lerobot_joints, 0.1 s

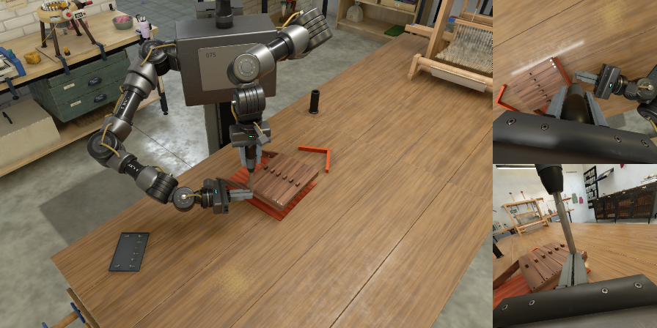R joints 59 34 -85 88 -11 34 -124, 541 -9 129, 0 100 -9, 100 0 0, 2. L joints 121 -5 -114 79 -70 36 -7, 541 1 276, 0 0 -100, 0 -100 0, 35. Torso joints 684. Base. Camera 1377 -139 1008, -74 11 -66, 17 98 -3
{"right_j1.pos": 59.0, "right_j2.pos": 34.0, "right_j3.pos": -84.6, "right_j4.pos": 87.8, "right_j5.pos": -10.8, "right_j6.pos": 33.6, "right_j7.pos": -124.1, "right_grip.pos": 1, "left_j1.pos": 121.4, "left_j2.pos": -4.6, "left_j3.pos": -114.4, "left_j4.pos": 78.6, "left_j5.pos": -69.9, "left_j6.pos": 35.7, "left_j7.pos": -7.1, "left_grip.pos": 31, "t1.pos": 684.3, "forward.pos": 0.0, "left.pos": 0.0, "turn_left.pos": 0.0}

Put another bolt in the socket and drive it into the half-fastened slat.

{"right_j1.pos": 58.9, "right_j2.pos": 34.0, "right_j3.pos": -84.5, "right_j4.pos": 87.6, "right_j5.pos": -10.7, "right_j6.pos": 34.0, "right_j7.pos": -124.0, "right_grip.pos": 0, "left_j1.pos": 121.5, "left_j2.pos": -4.5, "left_j3.pos": -114.3, "left_j4.pos": 78.7, "left_j5.pos": -70.0, "left_j6.pos": 36.0, "left_j7.pos": -7.3, "left_grip.pos": 22, "t1.pos": 684.3, "forward.pos": 0.0, "left.pos": 0.0, "turn_left.pos": 0.0}
